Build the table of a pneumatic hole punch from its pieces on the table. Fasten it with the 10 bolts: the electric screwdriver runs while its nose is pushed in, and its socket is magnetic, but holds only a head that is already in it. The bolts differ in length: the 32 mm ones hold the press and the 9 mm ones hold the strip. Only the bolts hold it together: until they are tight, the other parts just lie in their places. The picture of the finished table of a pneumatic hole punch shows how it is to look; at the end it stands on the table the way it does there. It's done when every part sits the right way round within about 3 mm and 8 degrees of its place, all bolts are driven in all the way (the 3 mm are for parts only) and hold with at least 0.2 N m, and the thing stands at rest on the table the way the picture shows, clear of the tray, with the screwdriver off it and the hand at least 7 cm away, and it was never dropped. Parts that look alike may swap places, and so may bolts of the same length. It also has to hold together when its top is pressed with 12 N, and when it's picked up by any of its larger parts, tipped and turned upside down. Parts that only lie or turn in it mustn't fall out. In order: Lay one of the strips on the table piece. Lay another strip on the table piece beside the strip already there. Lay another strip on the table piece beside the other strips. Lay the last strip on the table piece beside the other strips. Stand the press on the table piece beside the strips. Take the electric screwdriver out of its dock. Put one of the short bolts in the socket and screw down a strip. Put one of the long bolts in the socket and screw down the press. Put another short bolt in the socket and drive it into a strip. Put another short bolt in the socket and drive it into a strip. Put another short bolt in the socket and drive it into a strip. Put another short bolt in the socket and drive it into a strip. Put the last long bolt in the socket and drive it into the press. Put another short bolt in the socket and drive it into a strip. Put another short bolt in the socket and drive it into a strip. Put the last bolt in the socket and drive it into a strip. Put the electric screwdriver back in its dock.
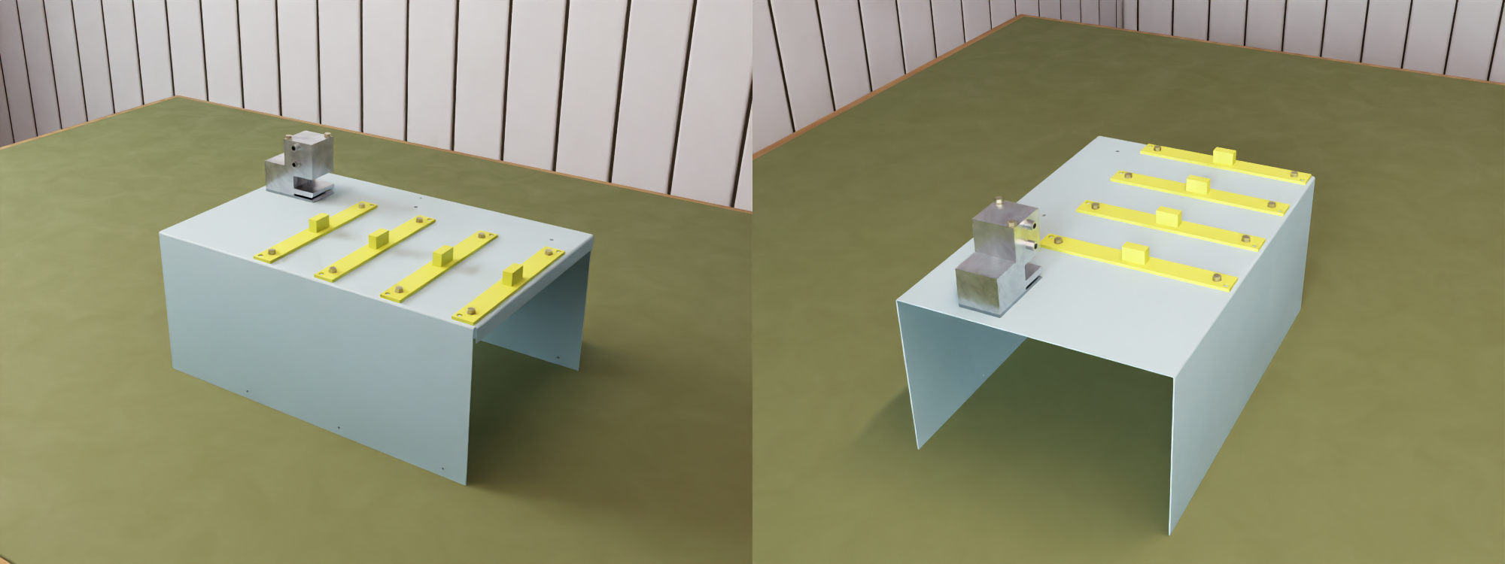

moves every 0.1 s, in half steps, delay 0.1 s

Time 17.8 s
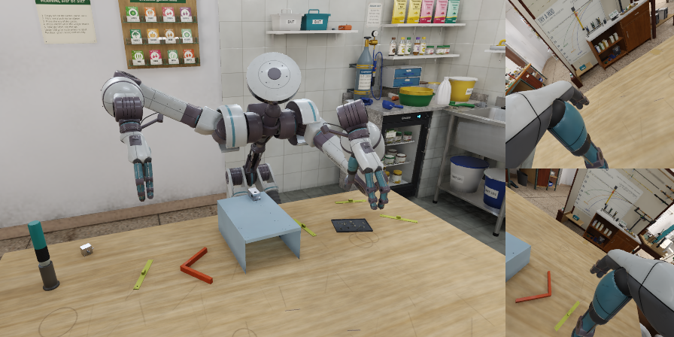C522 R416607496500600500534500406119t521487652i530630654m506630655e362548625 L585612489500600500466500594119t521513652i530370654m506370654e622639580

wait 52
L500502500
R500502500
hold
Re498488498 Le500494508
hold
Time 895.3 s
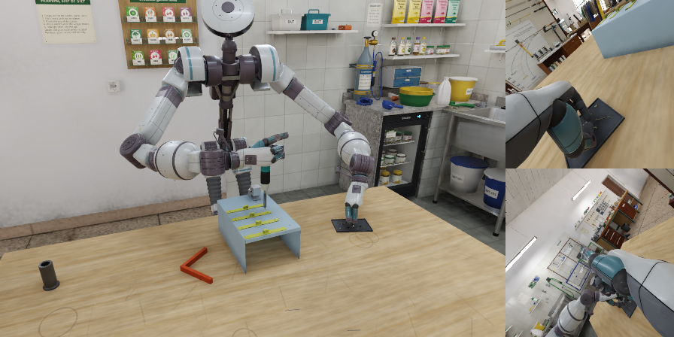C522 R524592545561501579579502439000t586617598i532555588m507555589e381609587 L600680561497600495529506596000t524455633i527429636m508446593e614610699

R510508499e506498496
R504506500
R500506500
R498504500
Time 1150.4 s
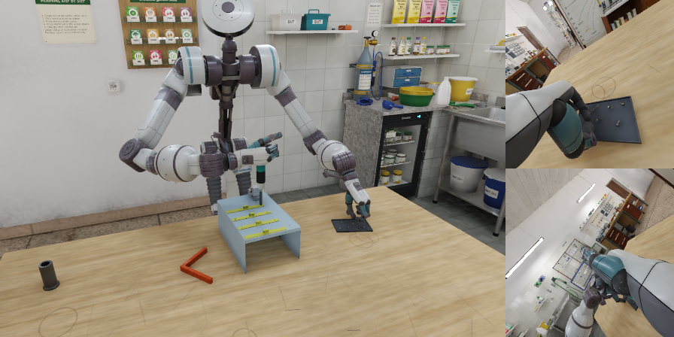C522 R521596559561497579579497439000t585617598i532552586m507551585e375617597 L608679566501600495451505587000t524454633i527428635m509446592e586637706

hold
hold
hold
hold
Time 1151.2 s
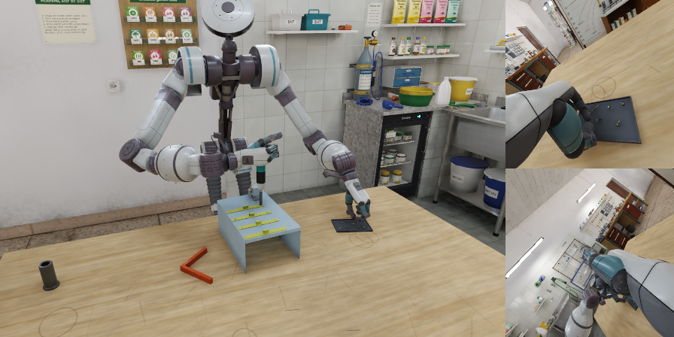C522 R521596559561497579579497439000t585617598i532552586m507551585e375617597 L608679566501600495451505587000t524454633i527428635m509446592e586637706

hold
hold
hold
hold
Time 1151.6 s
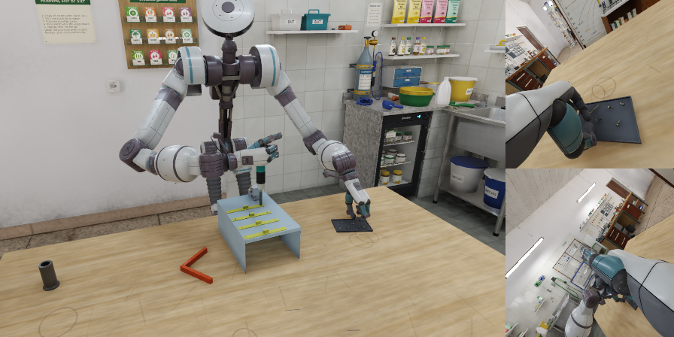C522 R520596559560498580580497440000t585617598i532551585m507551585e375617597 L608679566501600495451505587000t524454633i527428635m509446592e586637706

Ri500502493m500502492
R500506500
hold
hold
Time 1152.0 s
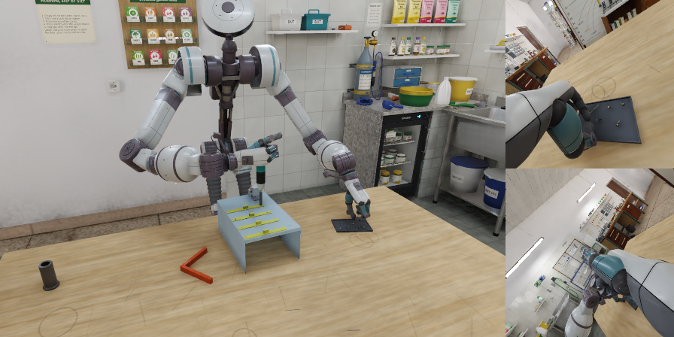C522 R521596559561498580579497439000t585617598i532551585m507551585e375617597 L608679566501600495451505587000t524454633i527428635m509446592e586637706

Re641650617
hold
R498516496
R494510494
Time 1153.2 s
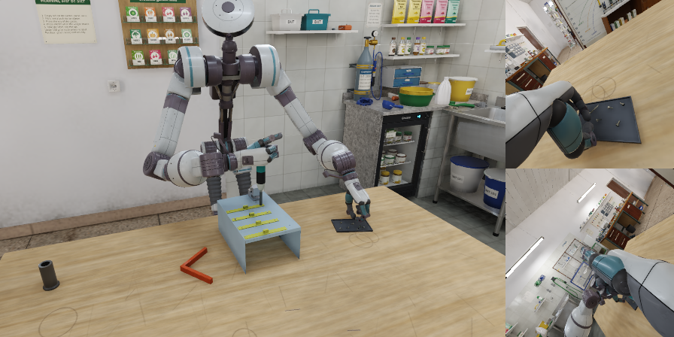C522 R521596559561498580579497439000t585617598i532551585m507551585e393636611 L608679566501600495451505587000t524454633i527428635m509446592e586637706

hold
hold
hold
hold
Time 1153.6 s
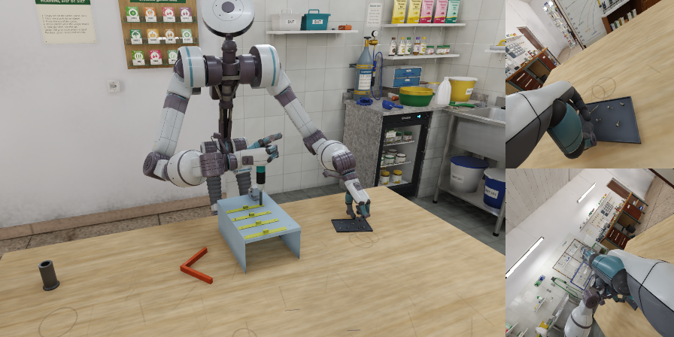C522 R521596559561498579579497439000t585617598i532551585m507551585e393636611 L608679566501600495451505587000t524454633i527428635m509446592e586637706

hold
hold
hold
hold
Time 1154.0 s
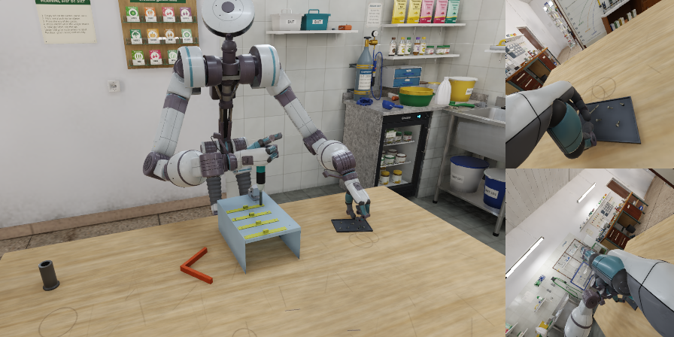C522 R521596559561498579579497439000t585617598i532551585m507551585e393636611 L608679565501600495451505587000t524454633i527428635m509446592e586637706

hold
hold
hold
hold
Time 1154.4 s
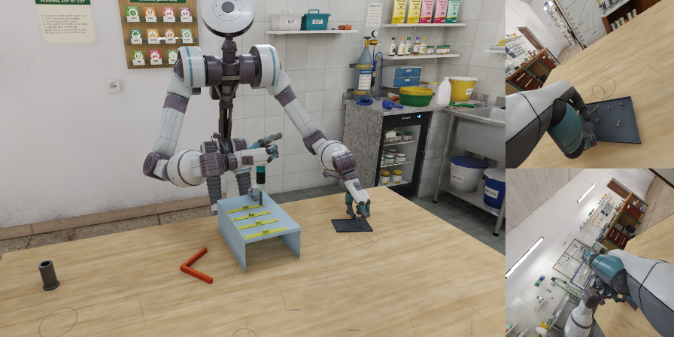C522 R521596559561498579579497439000t585617598i532551585m507551585e393636611 L608679565501600495451505587000t524454633i527428635m509446592e586637706

hold
hold
hold
hold
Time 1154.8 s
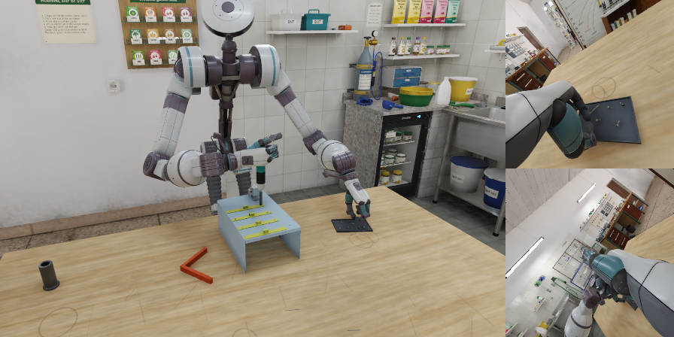C522 R521596559561498579579497439000t585617598i532551585m507551585e393636611 L608679565501600495451505587000t524454633i527428635m509446592e586637706

hold
hold
hold
hold
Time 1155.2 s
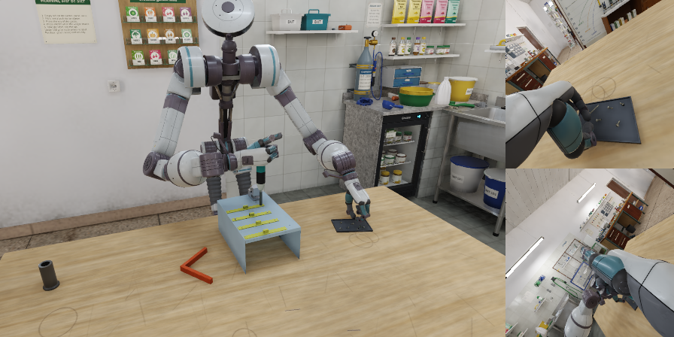C522 R521596559561498579579497439000t585617598i532551585m507551585e393636611 L608679565501600495451505587000t524454633i527428635m509446592e586637706

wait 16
R500508498
R500506498 L500502498
R500504500 L496504496
R500500500 L492506492500498500500
R500498500 L487506487
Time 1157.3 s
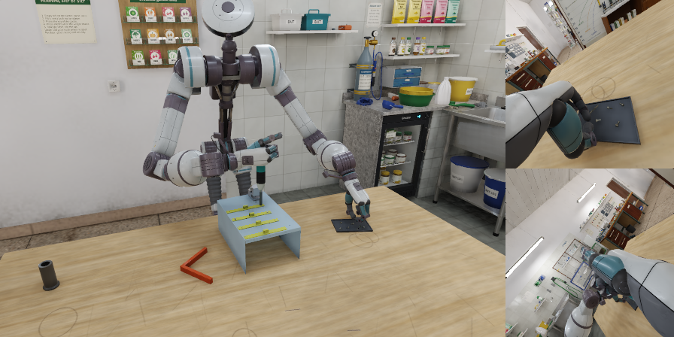C522 R521596559561498580579497439000t585617598i532551585m507551585e393635611 L608680565501600495451505587000t524454633i527428635m509446592e586638705

R500492500 L485508485500498500500
R500484500 L485510487500498500500
R500478500 L486510491
R500470502 L488508493
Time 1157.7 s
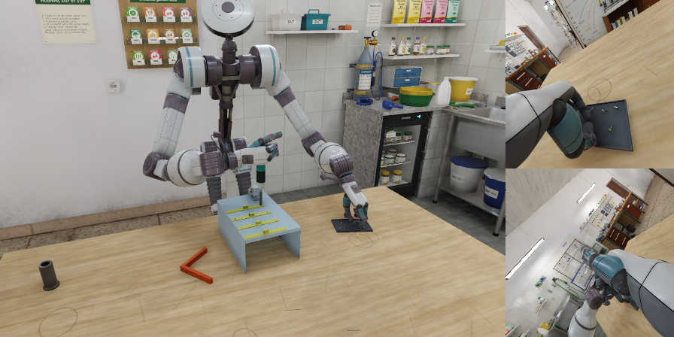C522 R521594559561496579579497439000t585617598i532551585m507551584e393636611 L605682562501600495450505586000t524454633i527428635m509446592e584639703

R498474502 L494508496
R498480502
R500488500 L500504500
hold
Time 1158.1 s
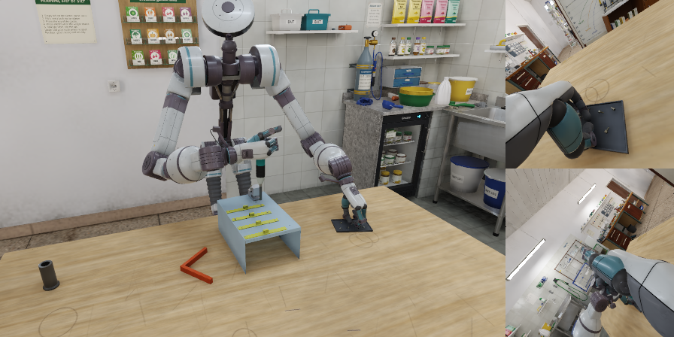C522 R520589559561496579579497439000t585617598i532551585m507551584e393634609 L604682561501600495449505586000t524454633i527428635m509446592e582639702

R500498500
R500498500
hold
hold
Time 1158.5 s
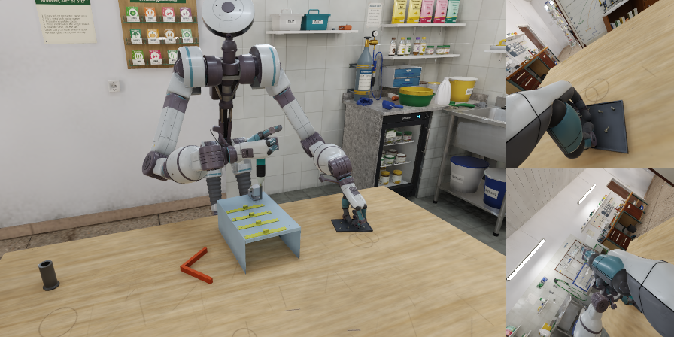C522 R521589559561496579579497439000t585617598i532551585m507551584e393634609 L604683561501600495449505586000t524454633i527428635m509446592e582639702

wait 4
L500502500
L500504500
L500504500
L500504502t500498500i500502500
L500504502t500496500i501505500
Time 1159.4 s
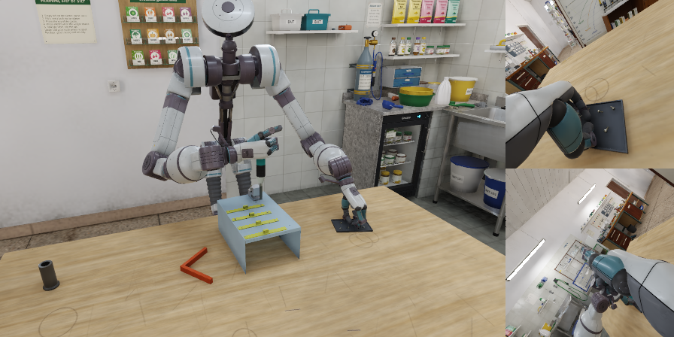C522 R521589559561495579579497439000t585617598i532551585m507551584e393634609 L604683561501600495449505586000t524454633i527428635m509446592e582639702

L500504500t500496500
L500504500t500496500i501504500
Lt500500499i500501500
Lt500497498i500504498m500500497
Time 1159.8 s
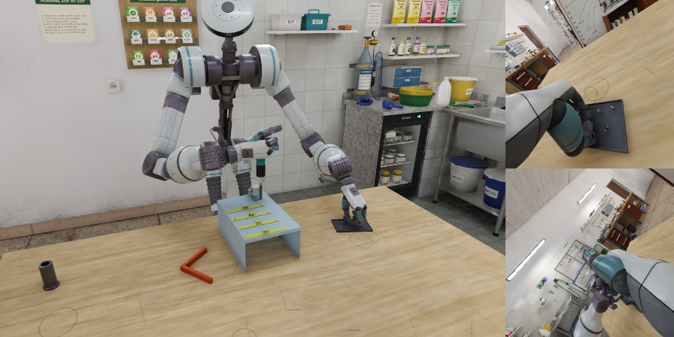C522 R520589559561495579579497439000t585617598i532551585m507551584e393634609 L604683561501600494449505586000t524450633i528433635m509446592e582639702

Lt501494497i501506497m500501496
Lm500500496
Lt501496499i501503499m500500496
Lt501498499i500502499m500500496
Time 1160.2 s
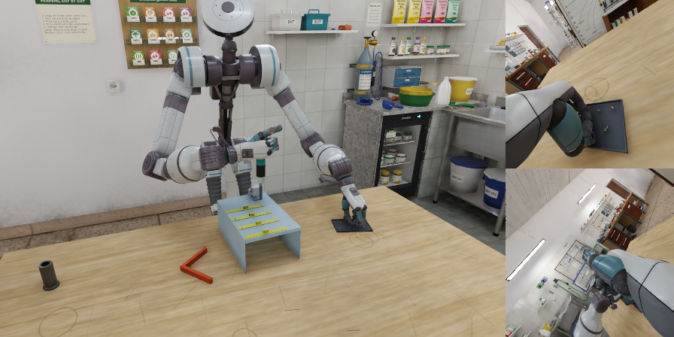C522 R521589559561495579579497439000t585617598i532551585m507551584e393634609 L604684561501600495449505586000t524450632i528434634m509446589e582640702

L500504500m500500497
hold
hold
hold
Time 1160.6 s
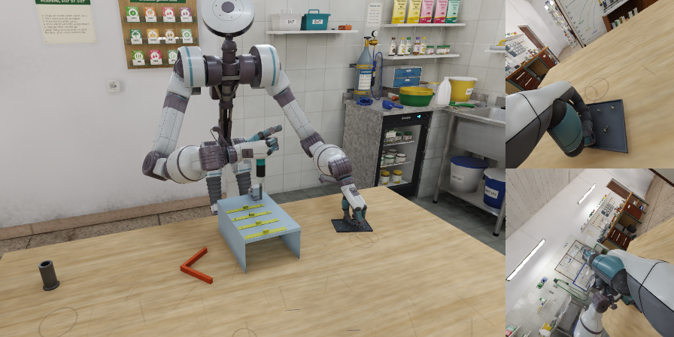C522 R520589559561495579579497439000t585617598i532551585m507551584e393634609 L604684561501600494449505586000t524450632i528434634m509446585e582640702

Lm500500501
hold
hold
Le462522494
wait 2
L500500502m500500499
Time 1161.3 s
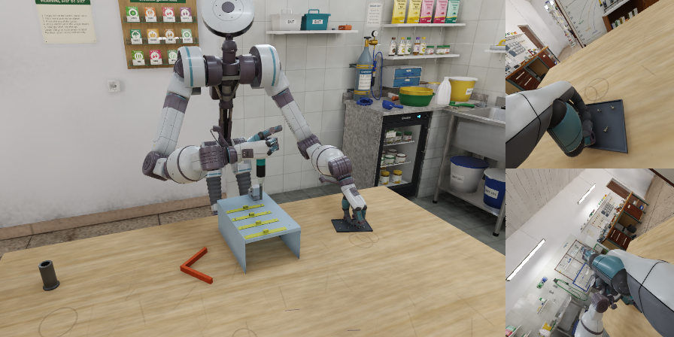C522 R520589559561495579579497439000t585617598i532551585m507551584e393634609 L604684561501600494449505586000t524450632i528434634m509446585e578642701

L500496502
L500492502
L500486500m500499499
L500488500m500499498
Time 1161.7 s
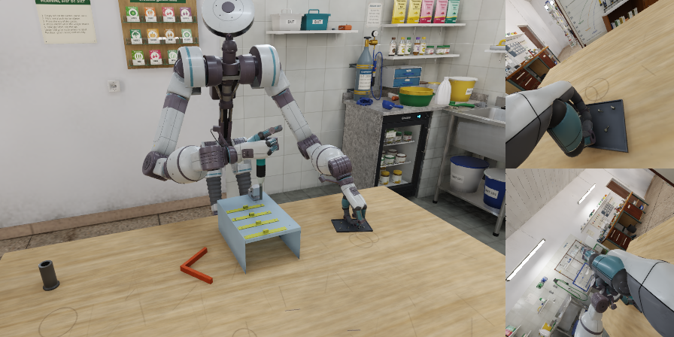C522 R521589559561495579579497439000t585617598i532551585m507551584e393634609 L604683562501600495449505586000t524450632i528434635m509446585e578642701

Lm500499497
hold
L500500500
Lm500500499
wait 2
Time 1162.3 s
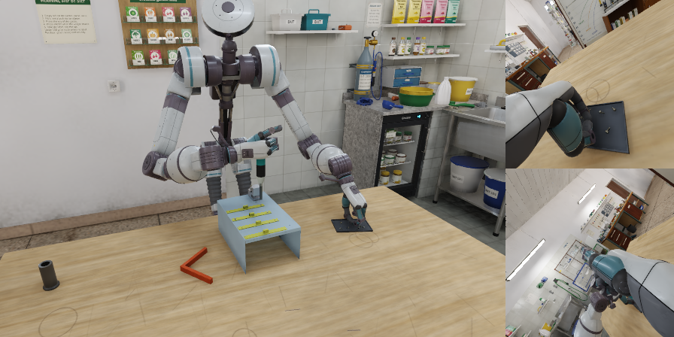C522 R521589559561495579579497439000t585617598i532551585m507551584e393634609 L604682562501600495449505586000t524450632i528434635m509444581e578642701

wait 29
R500498502 L500498500
R502496502 L500496500
R502492502 L500490500
R504484500 L498484500
R508476500 L498476500
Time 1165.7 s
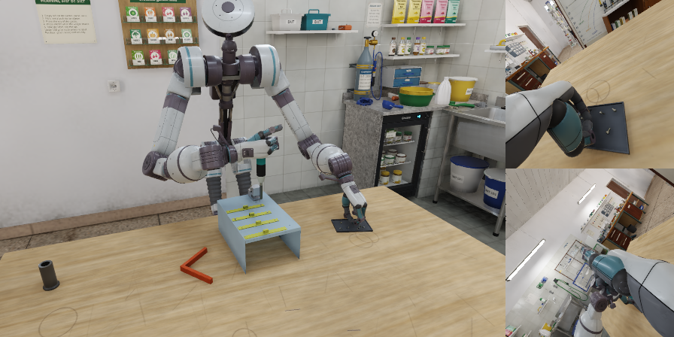C522 R521588559561495579579497439000t585617598i532551585m507551584e393634609 L604680562501600494449505586000t524450632i528434635m509444581e578642701

R514470501 L496468500500502496500
R520468503 L494460500499504490500
R524468503 L488454497497508484500
R530470502e515488477 L482454497495514478500
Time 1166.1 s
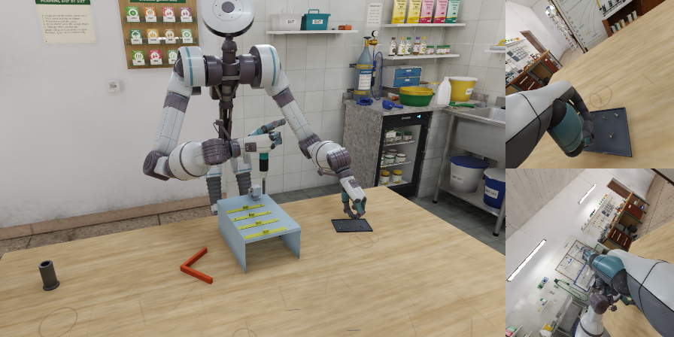C522 R524583560560495580580497439000t585617598i532551585m507551584e395633606 L603673561506600494451508587000t524450632i528434635m509444581e579641701

R536474500 L476454495496518472500
R540480502 L470460492494522466500
R544482503 L463464488492524461500
R544484503 L457470487492524459500
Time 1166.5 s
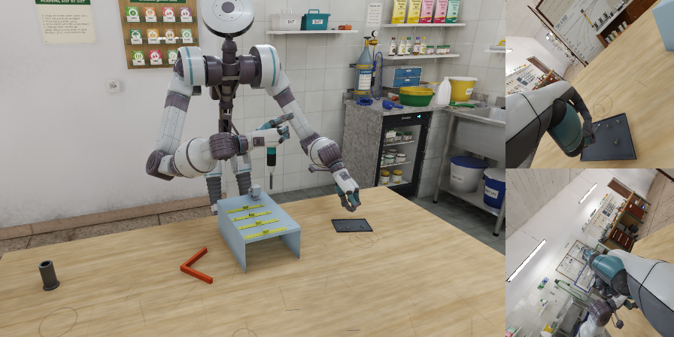C522 R531578560560495580580497440000t585617598i532551585m507551584e399631602 L599664560525596488466520592000t524450632i528434635m509444581e582640703

R544484503 L453474487492524459500
R544484503 L451474487492526459500
R546484503 L451474487492526459500
R548484503 L455474487492524461500e510494509
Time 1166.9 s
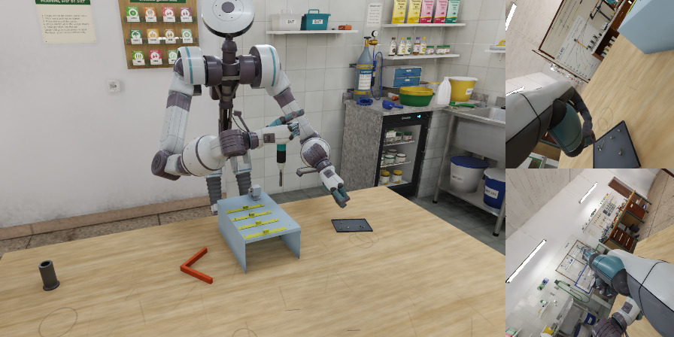C522 R540575560560495580580497440000t585617598i532551585m507551584e407630599 L590658556548584477490532594000t524450632i528434635m509444581e582640705

R548482503 L455476487492524461500
R546484503 L457476487492524459500
R544484503 L455478487492526459500
R544486503 L455476487492526459500
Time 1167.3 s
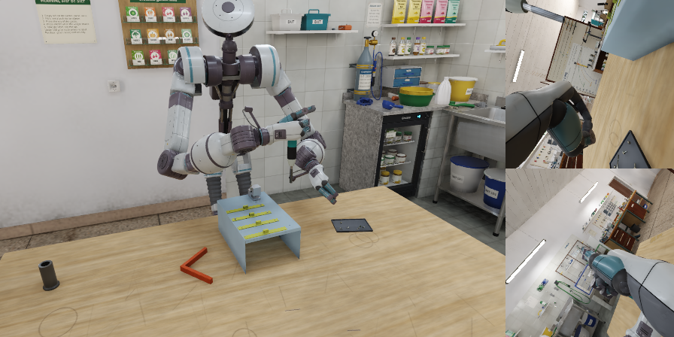C522 R550572561560495580580497440000t585617598i532551585m507551584e414628597 L582653553565567464515535592000t524450632i528434634m509444581e583639706

R544486501e529486484 L457476487492526459500
R546484503 L455476487492524461500
R544486505 L457478485492524461500
R544484505 L457476485492526459500
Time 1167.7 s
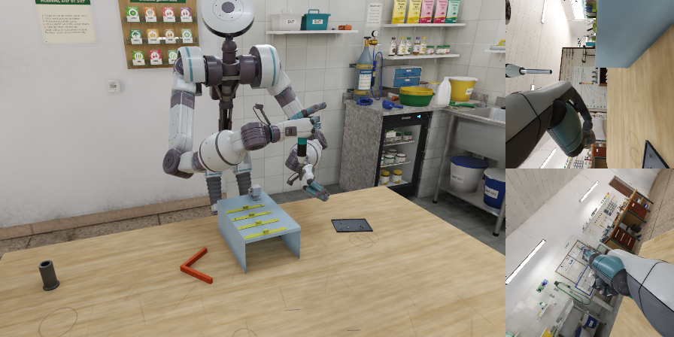C522 R559569561560495580580497440000t585617598i532551585m507551584e421626594 L573647550573545449540532586000t524450632i528434634m509444581e585638707

R542486502 L461478486492526459500
R542488502e525482485 L463480488494524464500e522484493
R540492504e513476481 L467482488494520470500
R536498504e505476480 L475484490495516476500
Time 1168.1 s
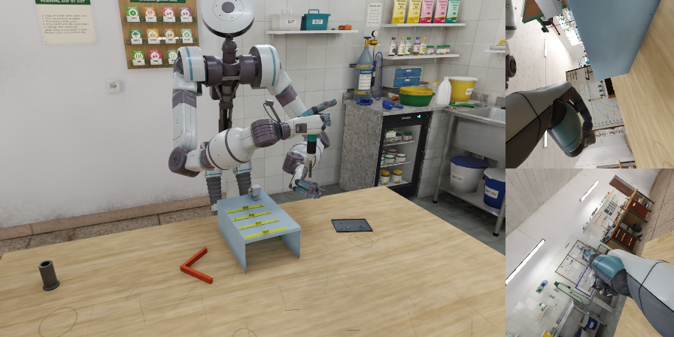C522 R568567562560495580580497440000t585617598i532551585m507551584e428623592 L565642546573523435561522576000t524450633i528434634m509444581e588636706

R526510500e503484486 L482490493497512482500
R516524499 L490494497499508488500
R510530501 L494496498498504494500
R504532502 L496498500
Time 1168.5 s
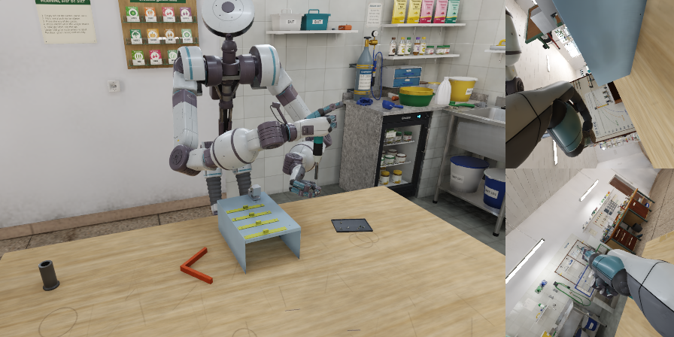C522 R573570562560495580580497440000t585617598i532551585m507551584e430621590 L562639545570513429569515571000t524450633i528434634m509444581e590634705

R500530502
R498522502
R500512500
R500506500
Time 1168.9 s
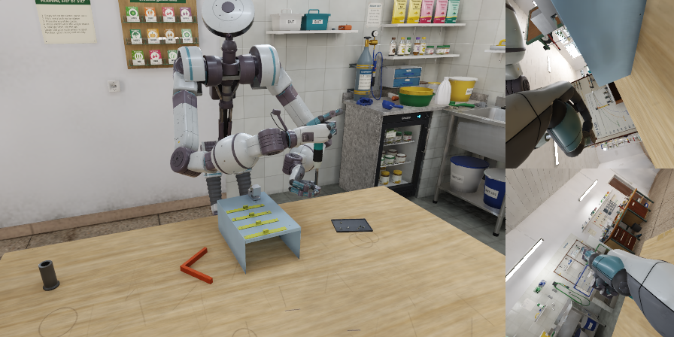C522 R573575562561495579579497439000t585617598i532551585m507551584e430623592 L561639545570512429569516571000t524450633i528434634m509444581e590634705

hold
hold
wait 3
Lt500497499
hold
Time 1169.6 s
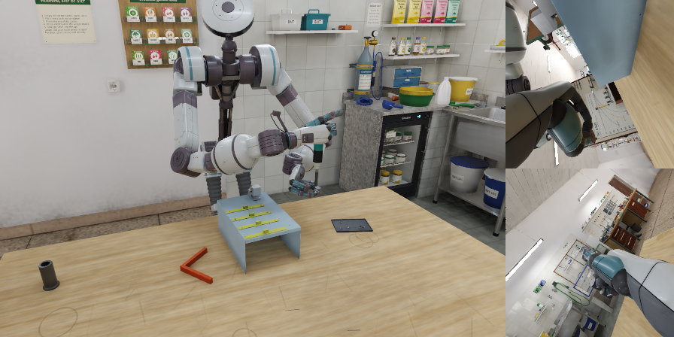C522 R573576562561495579579497439000t585617598i532551585m507551584e430624593 L561639545570512429569516571000t524450633i528434634m509444581e590634705

hold
hold
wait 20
Li500502500
hold
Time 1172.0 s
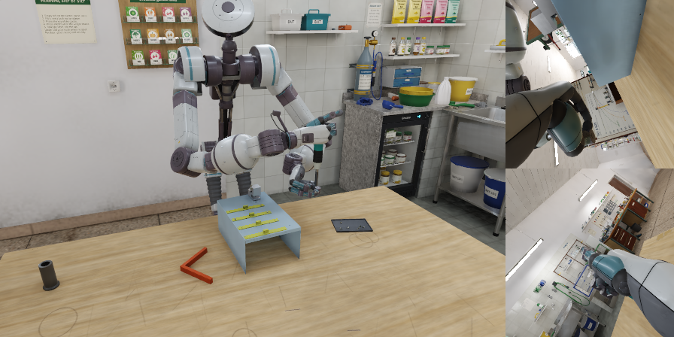C522 R573576562561495579579497439000t585617598i532551585m507551584e430624593 L561639545570512429569516571000t524450633i528434635m509444581e590634705

hold
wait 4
R500502500
R500506500
R500514500
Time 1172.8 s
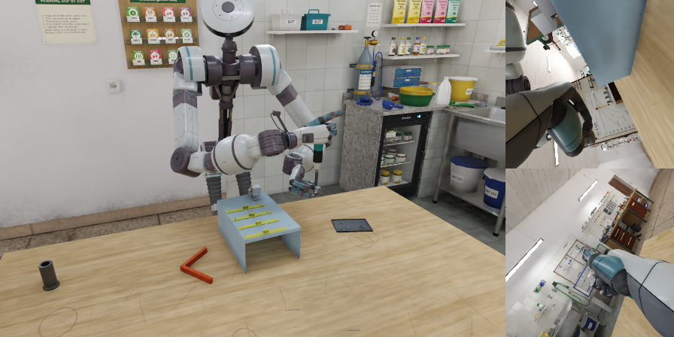C522 R573576562561496579579497439000t585617598i532551585m507551584e430624593 L561639545570512429569516571000t524450633i528434635m509444581e590634705

R500520500
R500524500
R500524500e496504504
R500518500 L500498500
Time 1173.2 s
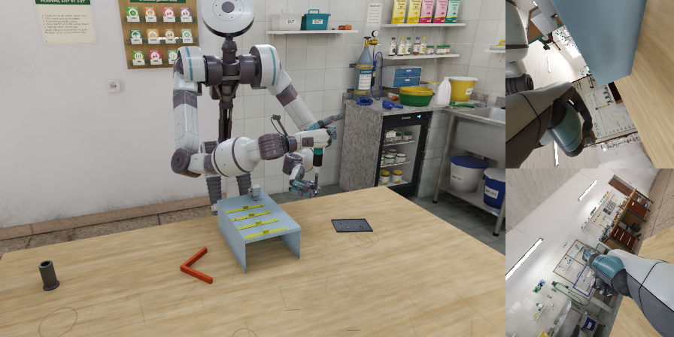C522 R573580562561495579579497439000t585617598i532551585m507551584e430625594 L561639545570512429569516571000t524450633i528434635m509444581e590634705

R500514502
R502512504
R502514504
R502514504500500502500
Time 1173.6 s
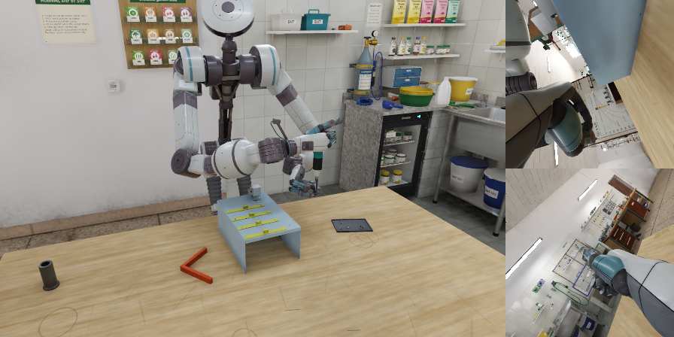C522 R573584562561496579579497439000t585617598i532551585m507551584e430626595 L561639545570512429569516571000t524450633i528434635m509444581e590634705

R502512502
R502510502
R500508500
Li500503498
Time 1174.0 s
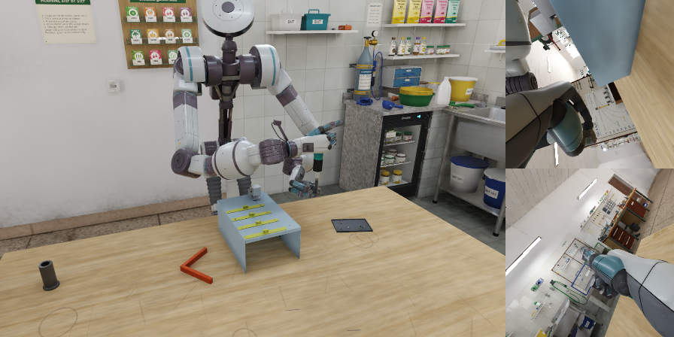C522 R574585562561497580579497439000t585617598i532551585m507551584e430626596 L561640545570512429569516571000t525450633i528434636m509444581e590635705

hold
R498502500
R498500500 Lt499497498
R496494500
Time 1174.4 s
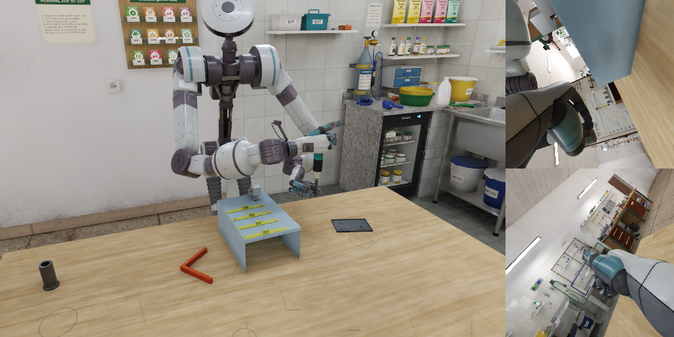C522 R574586562561498580579497439000t585617598i532551585m507551585e430626595 L561639545570512429569516571000t526450633i528436635m509444581e590635705

R496492498
R496492496
R498494498
Li500502499
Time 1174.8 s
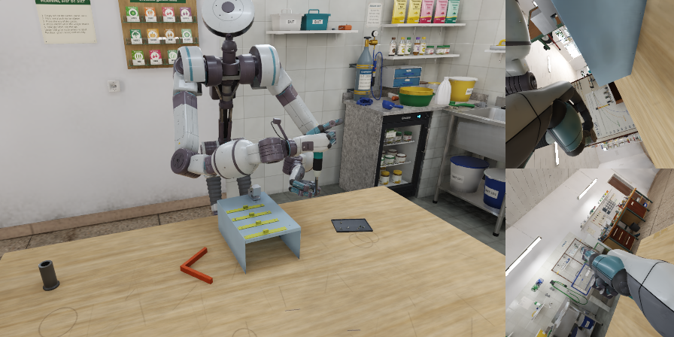C522 R573584562561497579579497439000t585617598i532551585m507551585e430626595 L561639545570512429569516571000t526450633i528436634m509444581e590634705

R500496500
hold
hold
hold
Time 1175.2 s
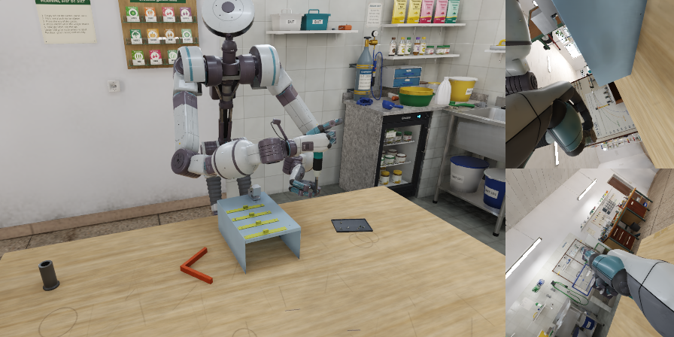C522 R573584562561496579579497439000t585617598i532551585m507551584e430626595 L561639545570512429569516571000t526450633i528436634m509444581e590634705

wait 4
Lt499498499i500501500
Lm500501501
L498504500m500501502
L498510500m500501503
L498514500m500500503
L500514500m500500503
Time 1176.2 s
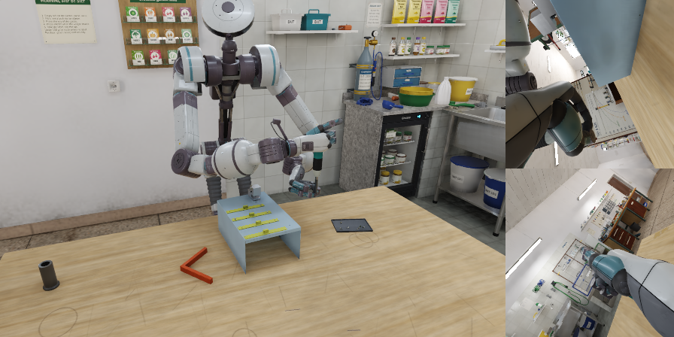C522 R573584562561495579579497439000t585617598i532551585m506551584e430626596 L561640545570512429569516571000t524450633i528435635m509446583e589635705

L500510502t500499499i500501500
L502508502i500501500m500500502
Li500501500
Li500499500
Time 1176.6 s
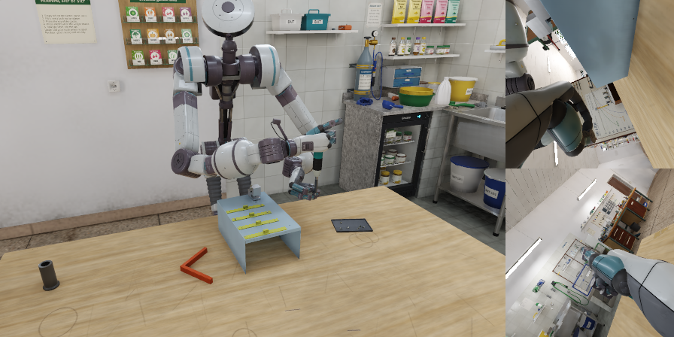C522 R573584562561495579579497439000t585617598i532551585m506551584e430626595 L561642545570512429569516571000t524450633i528436635m509446586e588636706

Li500500499m500500501
Li500501500
Li500501500
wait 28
Lt500499500i500499500m500500501
Lt500502500i499496500m500500503
R500496502 Lt500505500i499493500m500501504
Lt500506500m500500503
